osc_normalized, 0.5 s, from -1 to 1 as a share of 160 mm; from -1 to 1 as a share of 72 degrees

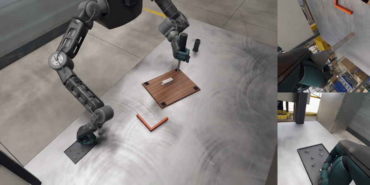R 435 -666 21, 18 -19 -97, -74 -68 0, 0, tips 18 38 106, 19 51 107, 7 45 62, -10 43 55. L 601 -56 322, 94 30 -18, -25 94 25, 0, tips 36 -62 104, 20 -35 73, 5 -36 72, -9 -31 69. Base. Camera 936 -801 962, -45 47 -76, 72 69 0

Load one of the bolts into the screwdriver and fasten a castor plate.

[0.125, 0.126, 0.116, -0.002, -0.002, 0.176, 1.00, 0.000, 0.000, 0.000, 0.000, 0.000, 0.000, 0.000, 0.000, 0.000, 0.000, 0.000, 0.000, 0.004, 0.006, 0.001, 0.002, 0.004, 0.000, 1.00, 0.000, 0.000, 0.000, 0.000, 0.000, 0.000, 0.000, 0.000, 0.000, 0.000, 0.000, 0.000, 0.000, 0.000, 0.000]
